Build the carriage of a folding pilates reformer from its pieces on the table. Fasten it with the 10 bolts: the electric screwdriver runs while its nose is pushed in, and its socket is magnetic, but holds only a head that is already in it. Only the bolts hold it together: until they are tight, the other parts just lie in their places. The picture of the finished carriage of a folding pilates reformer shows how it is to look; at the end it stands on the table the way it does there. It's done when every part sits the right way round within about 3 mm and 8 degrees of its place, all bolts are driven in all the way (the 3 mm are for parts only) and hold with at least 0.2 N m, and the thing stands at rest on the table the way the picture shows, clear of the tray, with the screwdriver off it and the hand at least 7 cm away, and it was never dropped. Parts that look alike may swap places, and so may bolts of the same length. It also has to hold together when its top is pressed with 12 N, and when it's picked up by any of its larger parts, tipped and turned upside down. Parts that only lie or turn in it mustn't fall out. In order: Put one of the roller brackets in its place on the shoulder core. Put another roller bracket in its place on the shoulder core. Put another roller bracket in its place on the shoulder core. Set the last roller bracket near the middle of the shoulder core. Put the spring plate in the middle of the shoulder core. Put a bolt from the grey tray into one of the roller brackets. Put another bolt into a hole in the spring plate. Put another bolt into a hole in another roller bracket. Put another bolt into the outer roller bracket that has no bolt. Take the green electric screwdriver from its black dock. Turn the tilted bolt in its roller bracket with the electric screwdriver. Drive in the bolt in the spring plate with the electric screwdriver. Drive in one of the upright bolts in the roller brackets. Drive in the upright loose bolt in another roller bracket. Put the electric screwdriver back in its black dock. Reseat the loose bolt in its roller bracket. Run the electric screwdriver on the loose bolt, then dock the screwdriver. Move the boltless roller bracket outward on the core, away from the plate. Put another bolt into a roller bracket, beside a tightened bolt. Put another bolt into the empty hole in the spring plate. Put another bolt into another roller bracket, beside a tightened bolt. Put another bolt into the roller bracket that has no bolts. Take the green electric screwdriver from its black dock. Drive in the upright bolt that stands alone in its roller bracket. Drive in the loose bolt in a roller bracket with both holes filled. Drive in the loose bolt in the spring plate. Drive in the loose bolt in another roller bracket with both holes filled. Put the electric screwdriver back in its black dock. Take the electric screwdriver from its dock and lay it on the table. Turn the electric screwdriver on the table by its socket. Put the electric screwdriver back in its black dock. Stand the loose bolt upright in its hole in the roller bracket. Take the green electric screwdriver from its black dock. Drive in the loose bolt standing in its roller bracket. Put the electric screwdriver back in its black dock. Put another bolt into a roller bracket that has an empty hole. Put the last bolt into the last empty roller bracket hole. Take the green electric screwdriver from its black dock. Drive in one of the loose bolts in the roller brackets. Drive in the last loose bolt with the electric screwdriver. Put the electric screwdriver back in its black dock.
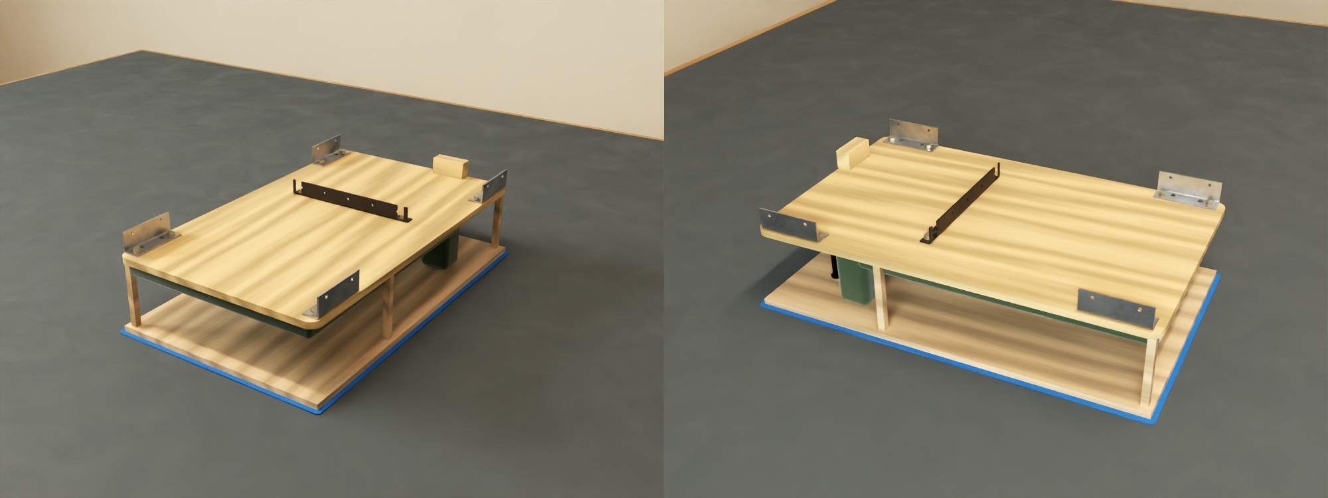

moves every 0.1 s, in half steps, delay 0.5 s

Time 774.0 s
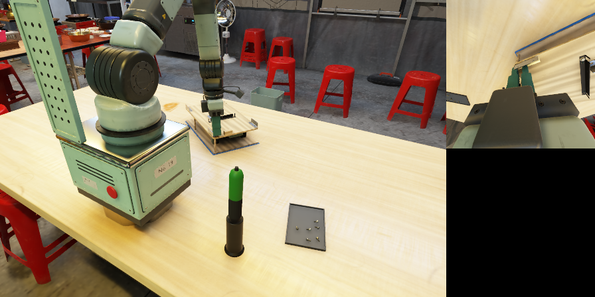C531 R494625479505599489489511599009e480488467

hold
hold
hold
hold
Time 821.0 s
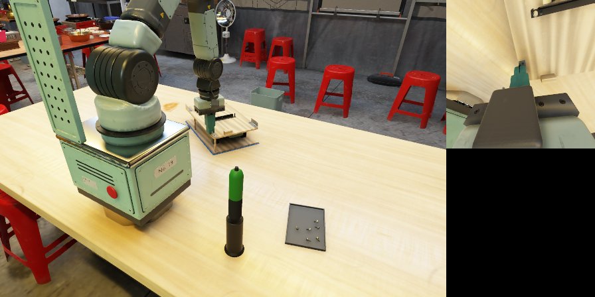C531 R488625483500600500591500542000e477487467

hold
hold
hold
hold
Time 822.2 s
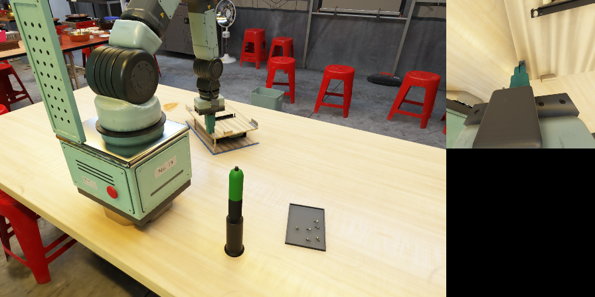C531 R488625483500600500591500542000e477487467

hold
R500498500
hold
hold
hold
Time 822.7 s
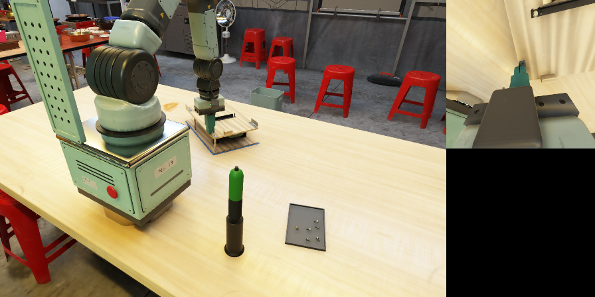C531 R488625483500600500591500542000e477487467

hold
hold
hold
hold
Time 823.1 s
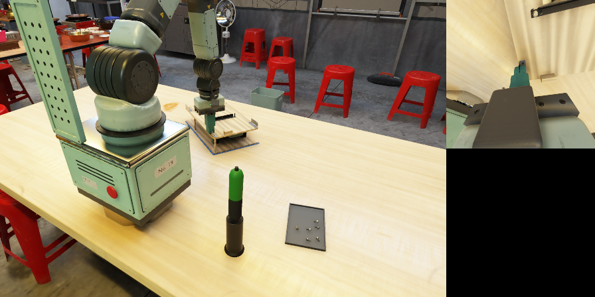C531 R488625483500600500591500542000e477487467

hold
hold
hold
hold
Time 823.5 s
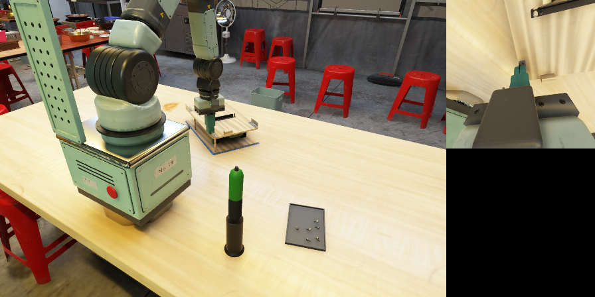C531 R488625483500600500591500542000e477487467

hold
hold
hold
hold
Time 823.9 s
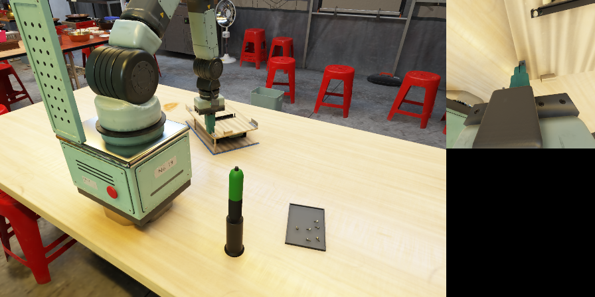C531 R488625483500600500591500542000e477487467

hold
hold
hold
hold
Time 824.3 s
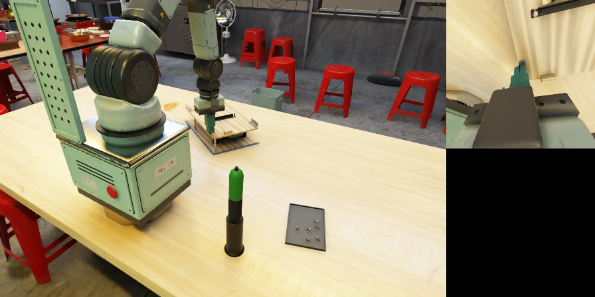C531 R488625483500600500591500542000e477487467

hold
hold
hold
hold
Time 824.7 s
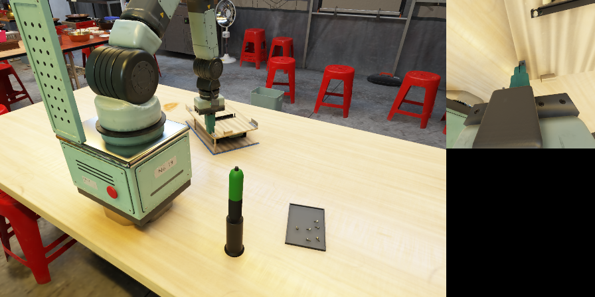C531 R488625483500600500591500542000e477487467

hold
hold
hold
hold
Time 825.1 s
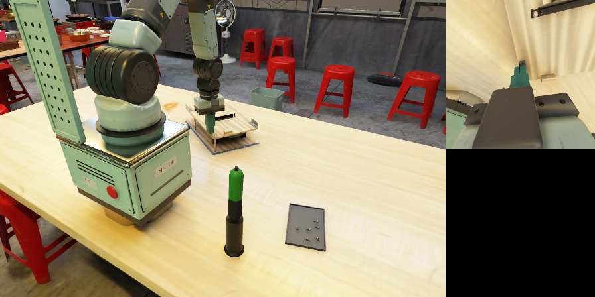C531 R488625483500600500591500542000e477487467

hold
hold
hold
hold
